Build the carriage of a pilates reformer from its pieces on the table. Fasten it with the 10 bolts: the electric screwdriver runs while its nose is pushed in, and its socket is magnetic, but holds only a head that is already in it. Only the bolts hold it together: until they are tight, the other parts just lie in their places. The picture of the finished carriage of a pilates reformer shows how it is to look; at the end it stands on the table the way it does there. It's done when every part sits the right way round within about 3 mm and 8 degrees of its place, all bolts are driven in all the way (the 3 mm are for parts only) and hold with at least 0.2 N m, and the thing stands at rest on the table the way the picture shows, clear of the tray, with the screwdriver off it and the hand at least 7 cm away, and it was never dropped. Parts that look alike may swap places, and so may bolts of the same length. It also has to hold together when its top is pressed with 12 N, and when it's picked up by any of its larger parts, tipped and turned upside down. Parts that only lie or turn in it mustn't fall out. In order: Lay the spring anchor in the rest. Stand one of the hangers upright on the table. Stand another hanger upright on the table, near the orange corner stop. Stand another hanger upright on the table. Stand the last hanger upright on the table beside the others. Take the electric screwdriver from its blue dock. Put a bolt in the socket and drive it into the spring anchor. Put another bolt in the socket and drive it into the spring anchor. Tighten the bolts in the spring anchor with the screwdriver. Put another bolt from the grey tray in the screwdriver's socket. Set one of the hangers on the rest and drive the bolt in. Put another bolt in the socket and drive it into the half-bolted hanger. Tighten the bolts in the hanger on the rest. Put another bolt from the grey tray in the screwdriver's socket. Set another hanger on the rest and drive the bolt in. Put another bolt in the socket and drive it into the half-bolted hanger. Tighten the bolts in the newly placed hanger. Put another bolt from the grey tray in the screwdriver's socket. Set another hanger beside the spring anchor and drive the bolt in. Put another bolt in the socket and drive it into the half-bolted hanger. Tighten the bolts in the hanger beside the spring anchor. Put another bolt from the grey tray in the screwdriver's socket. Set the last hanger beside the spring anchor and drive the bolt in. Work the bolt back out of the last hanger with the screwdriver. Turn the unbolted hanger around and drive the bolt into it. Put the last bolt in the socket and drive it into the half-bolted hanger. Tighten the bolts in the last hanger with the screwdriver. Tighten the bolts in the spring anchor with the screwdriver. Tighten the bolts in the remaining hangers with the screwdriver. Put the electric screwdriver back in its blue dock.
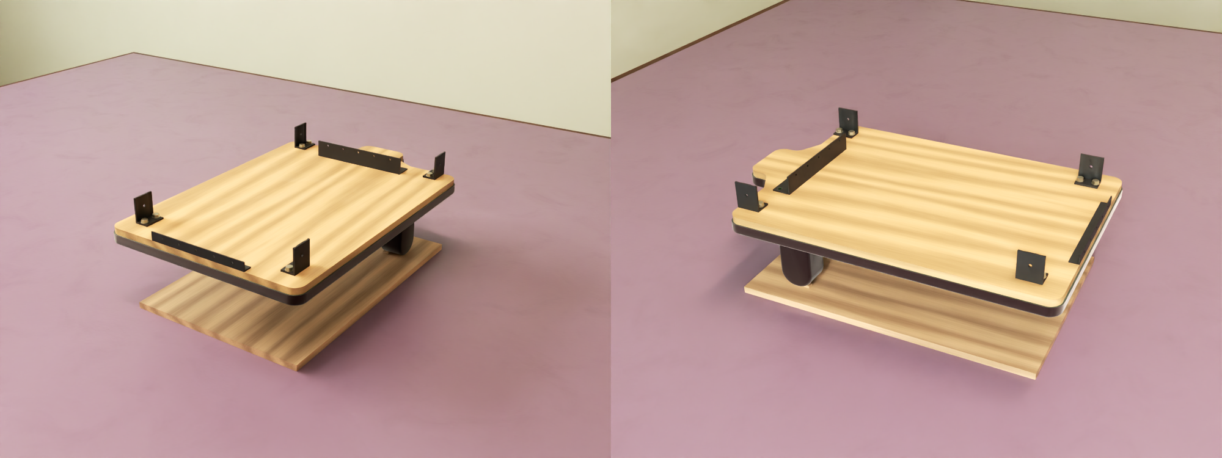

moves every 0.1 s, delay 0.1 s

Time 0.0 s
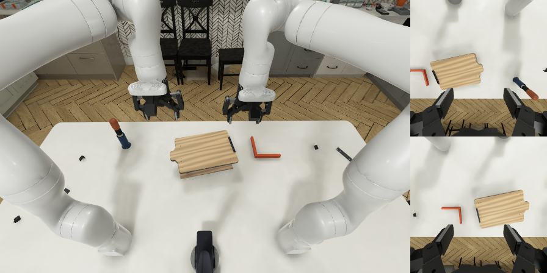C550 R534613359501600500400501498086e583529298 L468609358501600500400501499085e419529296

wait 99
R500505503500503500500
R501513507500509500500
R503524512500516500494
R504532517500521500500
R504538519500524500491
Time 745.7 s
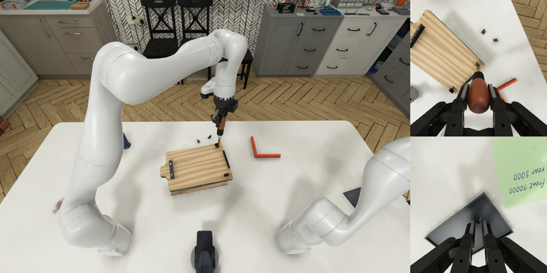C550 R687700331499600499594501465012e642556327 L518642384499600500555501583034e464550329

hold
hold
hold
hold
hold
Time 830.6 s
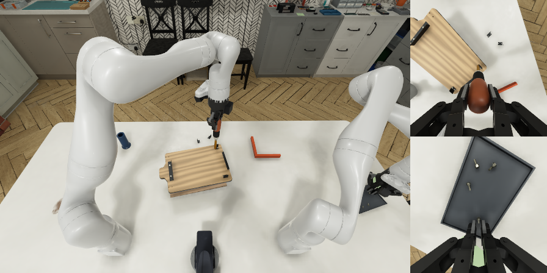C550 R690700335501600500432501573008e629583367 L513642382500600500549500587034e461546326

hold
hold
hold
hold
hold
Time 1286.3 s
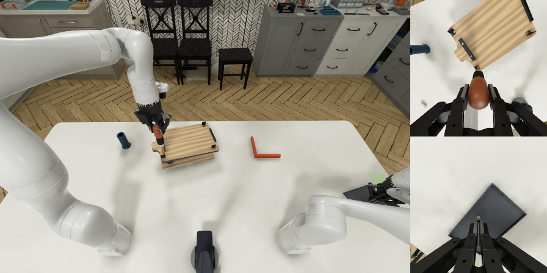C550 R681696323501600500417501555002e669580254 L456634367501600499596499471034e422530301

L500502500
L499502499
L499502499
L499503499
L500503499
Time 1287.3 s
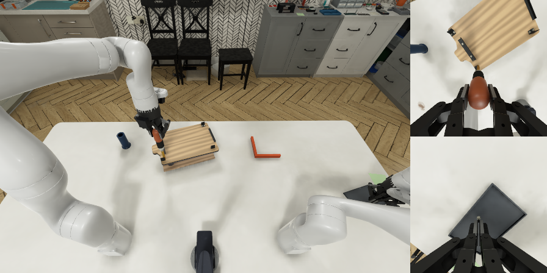C550 R681696323501600500417501555002e669580254 L455638366502600500596499471034e421529300

L500501500
L500500500
hold
L500499500
L500499500
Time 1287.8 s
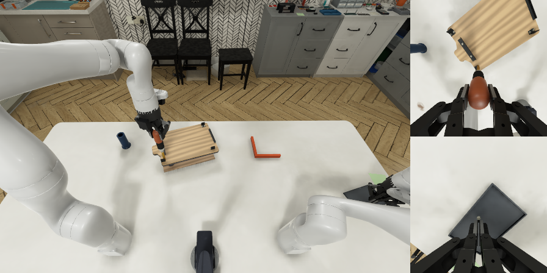C550 R681696323501600500417501555002e669580254 L455640366502600500596499471034e421529300

L500500500
L499500500
hold
hold
hold
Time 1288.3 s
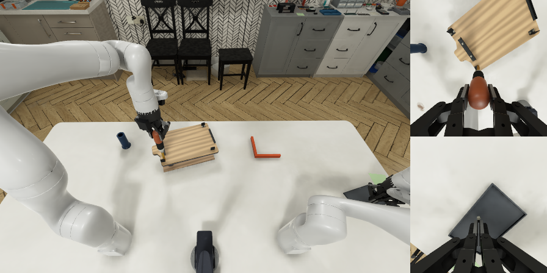C550 R681696323501600500417501555002e669580254 L454640366502600500596499471034e421529300

hold
hold
hold
hold
hold
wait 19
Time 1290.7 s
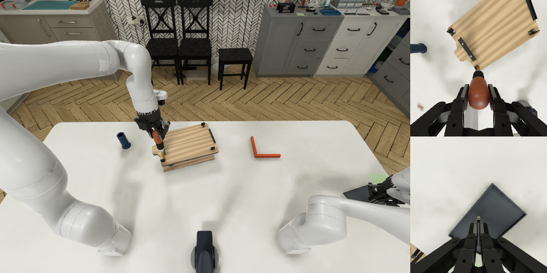C550 R681696323501600500417501555002e669580254 L454640366502600501596499471034e421529300

hold
hold
hold
hold
hold
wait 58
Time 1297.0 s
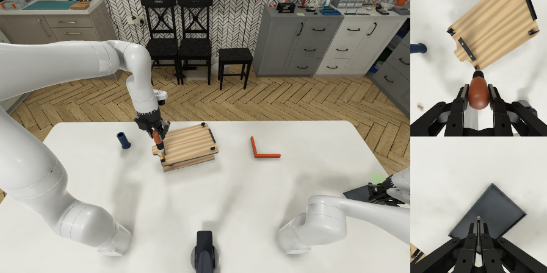C550 R681696323501600500417501555002e669580254 L454640366502600501596499471034e421529300

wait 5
L500499500501498500500
L500499500501495500500
L500498500501492500500
L500498501501492500500
L500498501501499500500
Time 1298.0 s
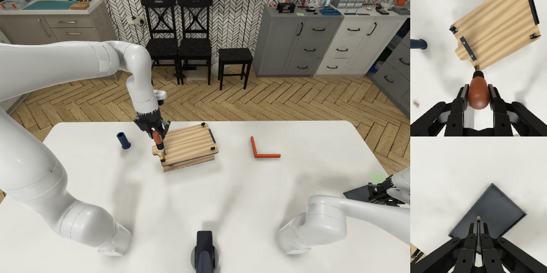C550 R681696323501600500417501555002e669580254 L454640366501600501597499477034e421529300

L500498500501506499500
L500498500501502499500
L500497500501494500500
L501497501501497500500
L500497500500504500500
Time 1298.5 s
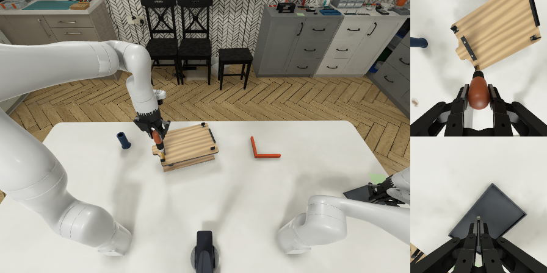C550 R681696323501600500417501555002e669580254 L454640366501600501598499481034e421529299

L500497500500502499500
L500496500500496499500
L500496500500497500500
L500496500501502500500
hold
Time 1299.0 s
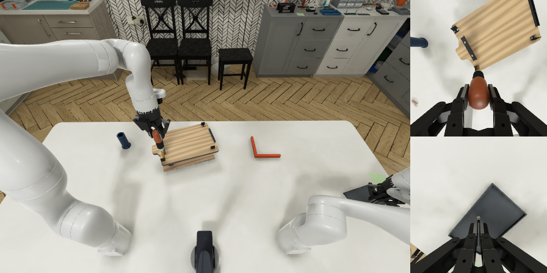C550 R681696323501600500417501555002e669580254 L454639366502600501598499480034e421529299

L500497500500500500500
L500497500
hold
hold
hold
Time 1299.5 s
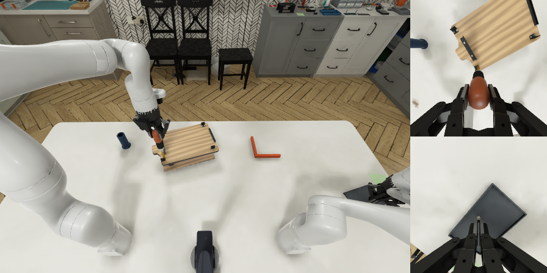C550 R681696323501600500417501555002e669580254 L454639366502600502598498479034e421529298

hold
hold
hold
hold
hold
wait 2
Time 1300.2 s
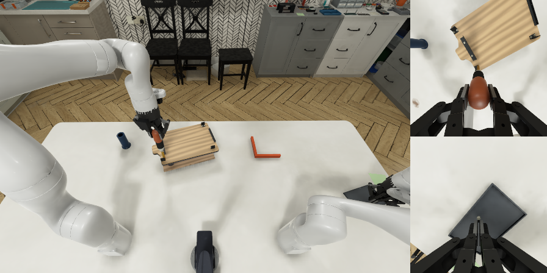C550 R681696323501600500417501555002e669580254 L454639366502600502598498479034e421529299

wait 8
L500499500
L500500501
L500501501
hold
L500500500
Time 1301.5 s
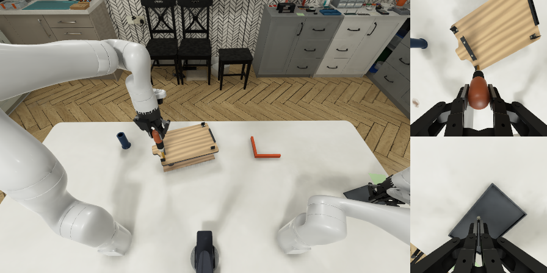C550 R681696323501600500417501555002e669580254 L454640366502600501598498479034e421529299

L500500500
L501500500
hold
hold
hold
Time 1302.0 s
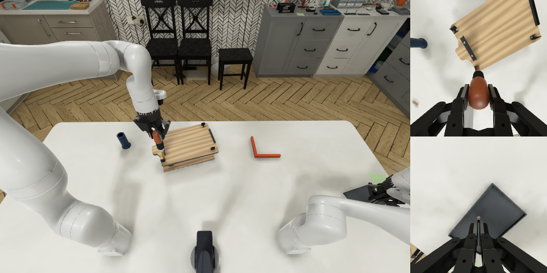C550 R681696323501600500417501555002e669580254 L454640366501600501598499479034e421529300

hold
hold
hold
hold
hold
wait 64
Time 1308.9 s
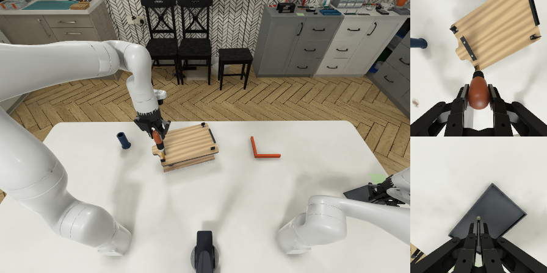C550 R681696323501600500417501555002e669580254 L454640366501600501598499479034e421529300

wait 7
R501494500
R501485500
R502486508499507500500e495487510
R501496520499516500500
R500508521500515500500
R500516510500508500500
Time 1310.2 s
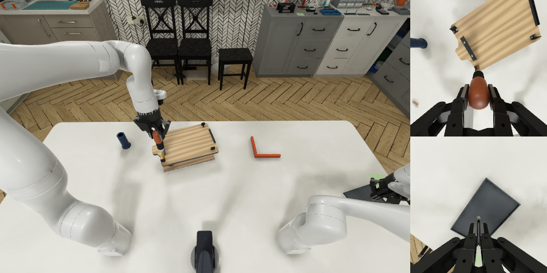C550 R681692327501600500423501564002e668576259 L454640366501600501598499479034e421529300

R500517502
R499510502
R499505500
R500504499
R501503499
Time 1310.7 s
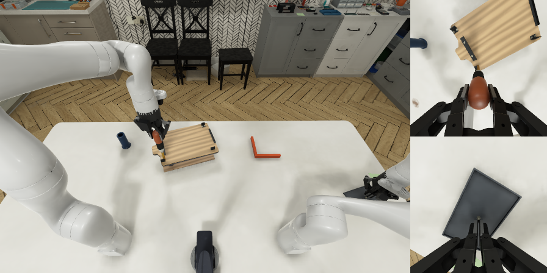C550 R681698330501600499428501570002e671579263 L454640366501600501598499479034e421529300

R500503500
R500503500
R500504500
hold
R500501501
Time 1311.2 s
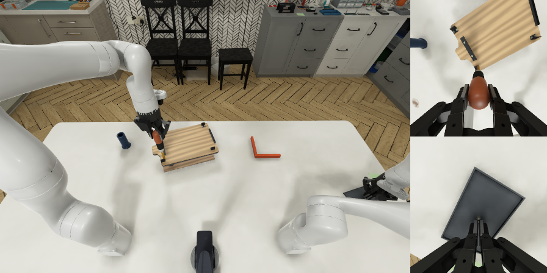C550 R681699330501600499428501569002e672581263 L454640366501600501598499479034e421529300

hold
hold
hold
hold
hold
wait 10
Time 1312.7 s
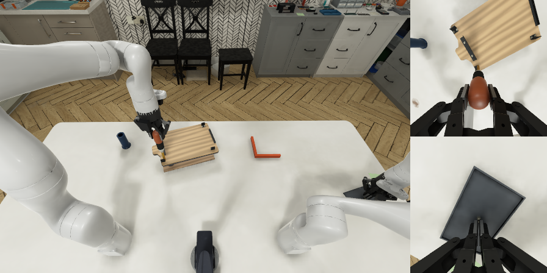C550 R681700330501600499428501569002e672581263 L454640366501600501598499479034e421529300

hold
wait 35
R500500500500500500514
R500500500500500500505
hold
hold
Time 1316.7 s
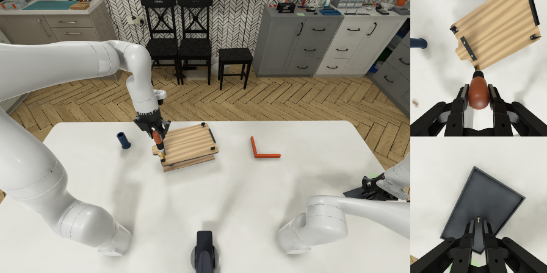C550 R681700330501600499428501569021e672581263 L454640366501600501598499479034e421529300

hold
R499494500
R499485499
R496477500
R490473501e486480499
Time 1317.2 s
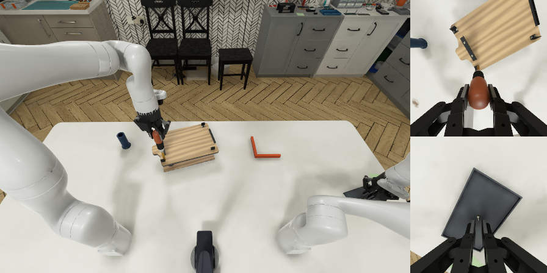C550 R681697330501600500428501569011e670579262 L454640366501600501598499479034e421529300

R474478505499501502500
R457487507498502503500
R446495510498501504500e492483519
R446496511498501503500
R446497511498502503500
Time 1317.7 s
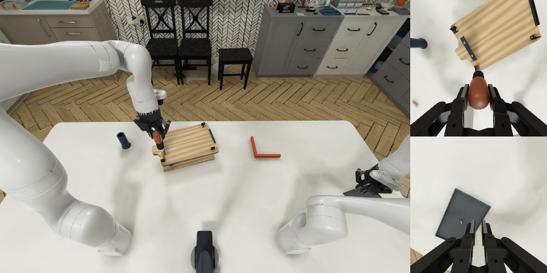C550 R665687333498600498429500571011e664569267 L454640366501600501598499479034e421529300

R446496510498502504500
R448495510499501504500e492487524
R449495509499501504500
R449495510498502504500
R448495510498502504500
